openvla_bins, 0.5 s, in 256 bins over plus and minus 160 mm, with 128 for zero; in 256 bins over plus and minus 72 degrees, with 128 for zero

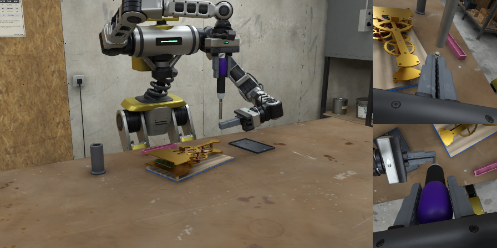R 121 -171 1323, 1 97 25, -89 12 -45, 34. L 130 5 1376, -93 28 -23, -30 -24 92, 2. Base. Camera 450, -1 -97 -25

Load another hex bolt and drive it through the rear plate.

127 136 130 128 128 128 0 128 128 128 128 128 128 9 128 128 128
